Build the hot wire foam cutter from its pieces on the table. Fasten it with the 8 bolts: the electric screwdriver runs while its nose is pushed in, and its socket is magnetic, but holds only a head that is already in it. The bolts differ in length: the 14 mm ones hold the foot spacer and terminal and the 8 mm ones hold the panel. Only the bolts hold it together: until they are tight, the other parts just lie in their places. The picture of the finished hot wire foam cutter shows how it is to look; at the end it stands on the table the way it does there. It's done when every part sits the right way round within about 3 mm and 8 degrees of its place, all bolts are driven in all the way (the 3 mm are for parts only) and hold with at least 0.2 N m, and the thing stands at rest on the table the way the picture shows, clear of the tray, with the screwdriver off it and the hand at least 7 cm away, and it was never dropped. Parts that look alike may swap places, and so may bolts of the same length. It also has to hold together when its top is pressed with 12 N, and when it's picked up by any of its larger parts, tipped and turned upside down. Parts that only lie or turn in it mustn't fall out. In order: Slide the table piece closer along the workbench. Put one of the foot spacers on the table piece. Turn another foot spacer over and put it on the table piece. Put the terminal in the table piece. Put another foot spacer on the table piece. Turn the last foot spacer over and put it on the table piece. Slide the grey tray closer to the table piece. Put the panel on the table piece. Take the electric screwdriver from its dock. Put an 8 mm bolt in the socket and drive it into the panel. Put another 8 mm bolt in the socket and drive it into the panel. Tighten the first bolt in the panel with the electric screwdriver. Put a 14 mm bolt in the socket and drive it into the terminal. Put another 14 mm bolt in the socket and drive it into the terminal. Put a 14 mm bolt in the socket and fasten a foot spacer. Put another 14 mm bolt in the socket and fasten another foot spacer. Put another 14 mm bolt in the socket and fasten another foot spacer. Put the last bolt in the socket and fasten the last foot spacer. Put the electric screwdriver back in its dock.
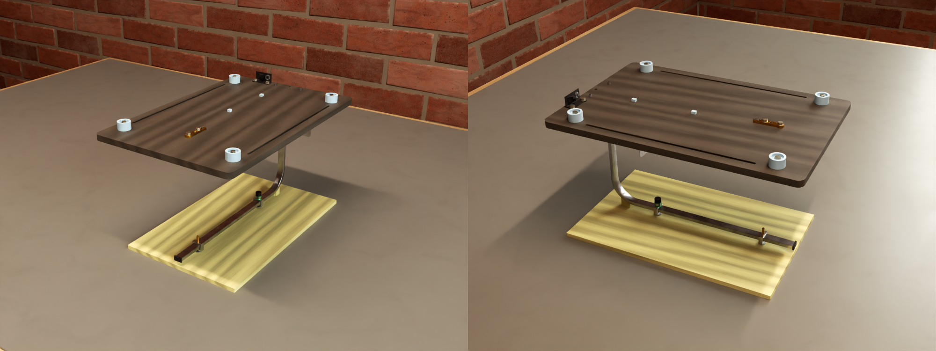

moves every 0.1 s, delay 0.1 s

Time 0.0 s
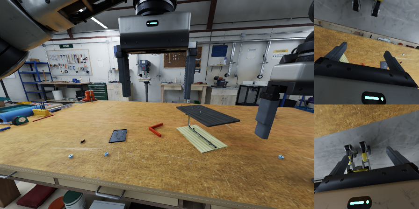C516 R565528292500600500599500485110e613506250 L499510301500600500401500515110e436489289 E509515

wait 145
E493509
E475532
E451563
E432587
E428592
E442574
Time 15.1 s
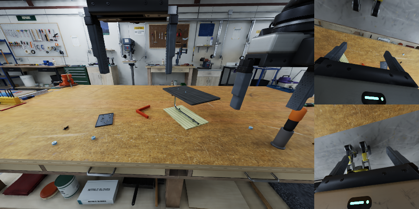C527 R553523302500600500600500501110e608502268 L487505301500600500400500499110e427484279 E500527

hold
hold
hold
hold
hold
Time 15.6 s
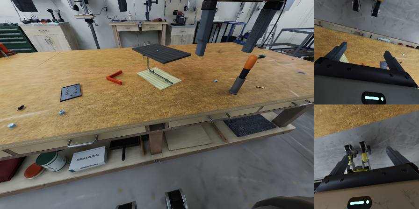C542 R537517313500600500598500521110e597496291 L472500299500600500402500480110e418478265 E488542

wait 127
E501500
E512500
E530500
E543500
E538500
hold
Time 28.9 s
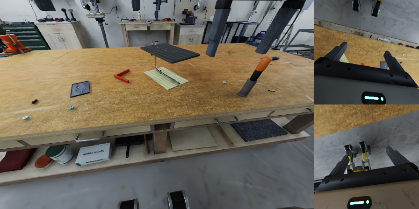C542 R545517309500600500599500511110e603496282 L479500301500600500401500489110e422478273 E493542

hold
hold
hold
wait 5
Le497497501
hold
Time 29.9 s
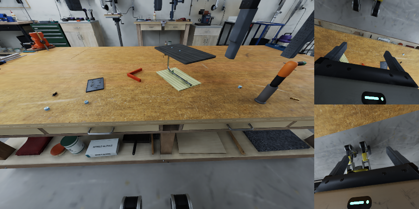C542 R551517305500600500600500503110e607496273 L485500303500600500400500497110e426478279 E498542

hold
hold
hold
hold
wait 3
L497500502500499500500
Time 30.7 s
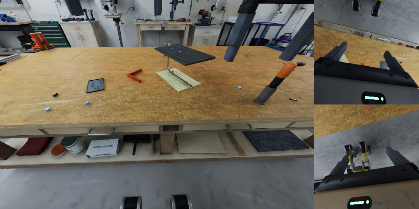C542 R551519305500600500600500503110e607496273 L485501303500600500400500497110e425479279 E498542

L487502508501494500500e489498498
L472505517502488500500e479499494
L457509523502482500500e470503489
L443513526502477500500e464507485
L434517526501475500500e460510482
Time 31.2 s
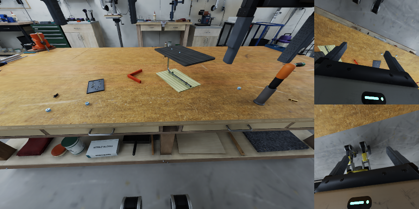C542 R551520305500600500600500503110e607497273 L471505310500600502403500476110e417480277 E498542

L430521521500475500500e460512480
L432524515499476500500e463514479
L441524508499479500500
L455521503498484500500e476512484
L471514501498490500500
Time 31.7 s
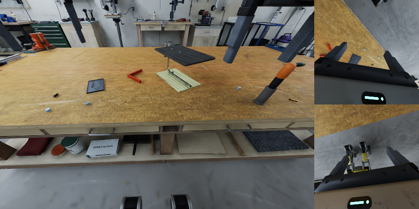C542 R551520305500600500600500503110e607497273 L437516319500600501422500438110e397487267 E498542

L488506500
L497502500500499500500
hold
hold
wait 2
R501500504500502500500
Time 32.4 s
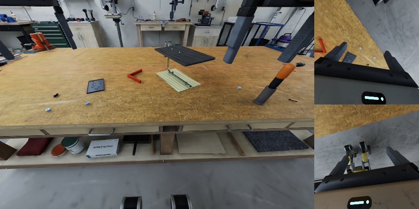C542 R551520305500600500600500503110e607497273 L432519319500600500425500433110e392490264 E498542

R505499513499507500500e498497500
R511499526499514501500e496493499
R518499536500520501500e495491498
R522499537501521499500e495491499
R521499529501517499500e496493499
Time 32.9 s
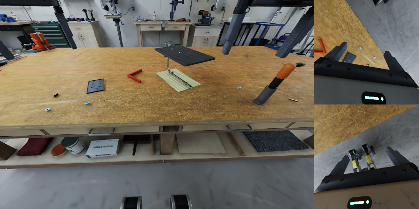C542 R557519317499600499598501481110e606494273 L432519319500600500425500433110e393489264 E498542

R513500516501509499500
R505500505501503499500
hold
hold
R500500500
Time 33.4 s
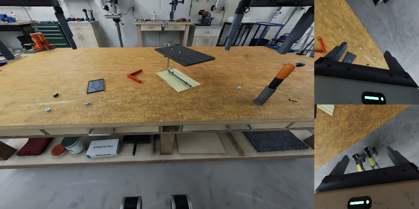C542 R561519323500600500595500469110e605493273 L432519319500600500425500433110e393490264 E498542

hold
R501500499 L501500501 B500500495
R505500497500502500500 L504500503500501500500 B500500486
R511500494500503501500 L510500507500503500500 B500500475
R515500491500504501500 L515500509500504500500 B500500464
R516500490500504500500 L518500510500505500500 B500500454
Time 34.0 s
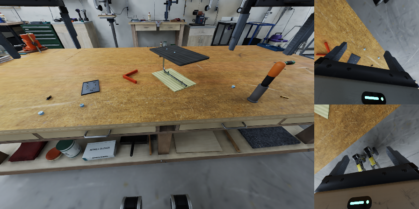C542 R565519321500600500594500466110e606494273 L434519321500600500424500435110e393489264 E498542

R516500489500505500500 L517500510500505500500 B500500445
R516500489500505500500 L516500509500504500500 B500500438
R514500490500504500500 L515499508500504500500 B500500431
R511500492500503500500 L513500507501504500500 B500500426
R510500493500503500500e505501491 L511500506501503500500 B500500422
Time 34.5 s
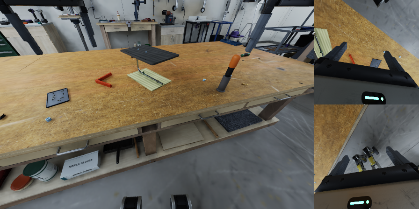C542 R572519316500600500591500459110e611497269 L443519326500600499419500442110e399487269 E498542

R508499494 L508500504500502500500e508496503 B500500420
R505499495499501500500 L506500502 B500500419
R503500497499501499500 L503500501 B500500420
R500500500 B500500423
R498500502500499500500 L498500499 B500500427
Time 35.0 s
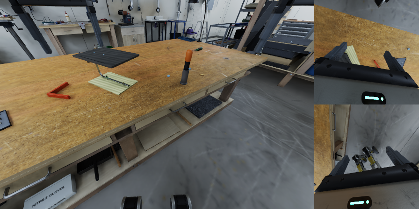C542 R575519313500600500590500456110e613497266 L446519327500600500417500444110e402486270 E498542

R495500504 L495500498500499500500 B500500432
R493500505500498500500 L492500496500498500500 B500500439
R491500506500497500500 L489500495501497500500 B500500447
R489500508500497500500 L487500493501497500500 B500500456
R487500510500496500500 L486500492500496500500 B500500466
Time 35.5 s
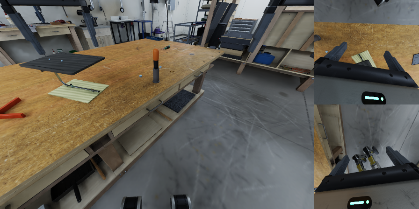C542 R572519316500600500591500459110e612496267 L442519326500600500419500441110e401487270 E498542

R485500510500496500500 L484500491499496500500 B500500476
R483500511500496500500 L483500490500496500500 B500500487
R483500511500495500500 L483500490500495500500 B505500496
R484500510500495500500 L484500490500495500500 B517500501
R488501508500497500500 L488501494 B532500501
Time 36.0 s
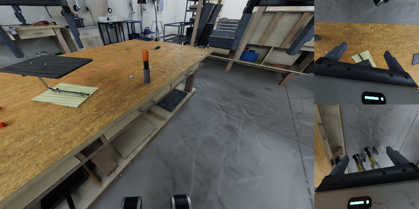C542 R564519322500600500594500467110e607494271 L434519321500600500424500435110e395489266 E498542

R494502506 L494501498499499500500 B543500500
B543500499
R500500501 L500500500500499500500 B532500500
hold
R498498498501499500500 L498499497 B501500506
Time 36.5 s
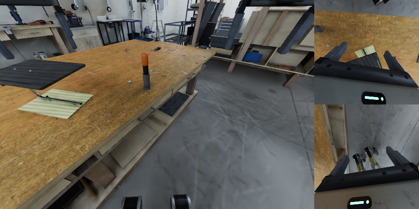C542 R562519323500600499595500468110e605493272 L432519319500600500426500433110e393490263 E498542

R495498500501498500500 L495498495500499500500 B497500515
R489500506500497500500 L490500493500497500500e493500491 B499500526
R484501510500496500500 L485501491500496500500 B500500537
R482500509500495500500 L484500488500496500500 B500500547
R482500509500495500500 L484500487500495500500 B500500556
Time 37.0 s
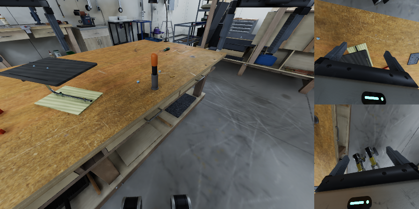C542 R556520326500600500596500474110e603492274 L427519316500600500429500430110e390491263 E498542

R483500508500496500500 L485500488500495500500 B501500564
R485500507500496500500 L487500490500496500500 B501500570
R487500506500497500500 L490500491500497500500 B500500575
R490500504500497500500 L492500492500497500500 B500500578
R492500503 L493499493 B500500580
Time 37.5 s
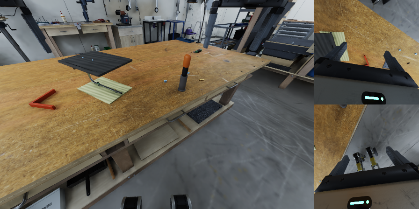C542 R548520330500600499598500480110e597491278 L420519310500600500434500425110e386494259 E498542

R494500502501499500500 L495500496500499500500 B500500580
R497500501 B500500579
R500500500e499497497 L500500500 B500500576
R503500499 L503500502 B500500572
R506500497500501500500 L505499504499501500500 B500500566
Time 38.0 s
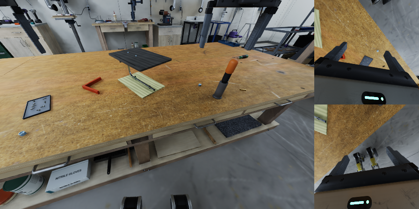C542 R547519331500600500598500482110e595489279 L419519309500600500435501424110e384495257 E498542

R509500496500502500500 L507499506500502500500 B500500558
R512500496500503500500 L510500508500503500500 B500500550
R514500494500504500500 L512500510500504500500 B500500541
R516500493500504500500 L513500511500504500500e510491509 B500500531
R518500492500505500500 L515500511500505501500 B500500519
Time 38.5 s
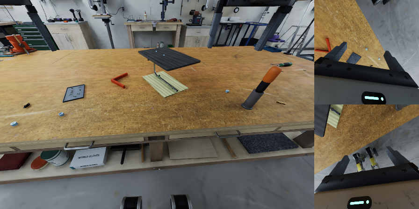C542 R552519328500600500597500477110e598490278 L423519313501600500432500427110e387493259 E498542

R519500490500505500500 L517500512500505501500 B501500508
R518500490500505500500 L517500512500505500500 B508500501
R514500493500504500500 L513500510500504500500 B522500500
R508501497 L508501508 B538500500
R504501500 B548500500
